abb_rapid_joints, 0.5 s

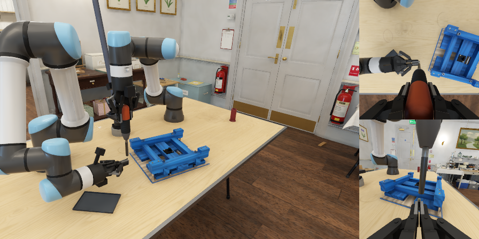R joints -33 19 131 71 35 4, 424 -260 102, -4 99 -11, 100 4 8, 2. L joints 51 35 49 86 91 51, 425 -238 308, 3 0 -100, 0 100 0, 36. Camera 1106 -685 624, -62 69 -38, 73 68 4
T_ROB_R: MoveAbsJ [-32.9,19.4,130.5,71.4,35.3,4.4], vmax, fine, tool0;
T_ROB_R: g_MoveTo 1.7;
T_ROB_L: MoveAbsJ [51.1,35.2,49.5,85.9,91.2,51.2], vmax, fine, tool0;
T_ROB_L: g_MoveTo 36.2;

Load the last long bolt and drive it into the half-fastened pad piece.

T_ROB_R: MoveAbsJ [-33.1,18.5,131.3,69.9,33.6,8.3], vmax, fine, tool0;
T_ROB_R: g_MoveTo 0.3;
T_ROB_L: MoveAbsJ [51.1,35.2,49.4,85.8,91.2,51.1], vmax, fine, tool0;
T_ROB_L: g_MoveTo 0.9;
